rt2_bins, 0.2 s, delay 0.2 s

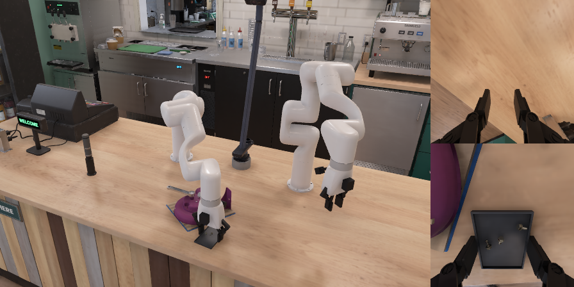R 578 100 18, 1 0 -100, 9 100 0, 78. L 431 520 201, 0 0 -100, -79 61 0, 40. Camera 1584 590 962, -81 -38 -44, -43 90 0

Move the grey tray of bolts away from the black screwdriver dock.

0 128 128 128 128 128 128 0 128 128 128 128 128 128 142
